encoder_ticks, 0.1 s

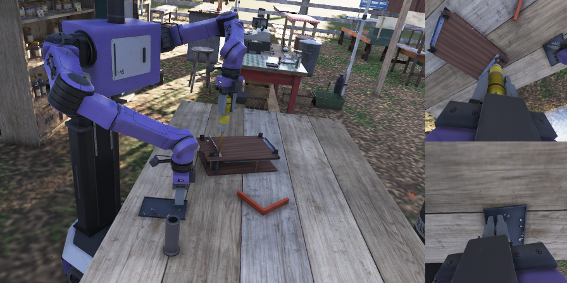R joints 83 37 66 89 -75 -73 39, 511 -174 27, 0 0 -100, 59 -81 0, 8. L joints 114 33 69 100 -43 -95 75, 494 104 268, 0 -1 -100, -26 -97 1, 34. Torso joints 777. Base. Camera 1014 -883 685, -44 78 -45, 84 53 10
2997,2467,2804,3059,1196,1212,2488,8,3340,2428,2836,3182,1562,965,2901,34,777,0,0,2048

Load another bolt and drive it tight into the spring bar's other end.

2978,2461,2814,3047,1183,1210,2480,9,3341,2432,2834,3185,1562,963,2900,0,777,0,0,2048
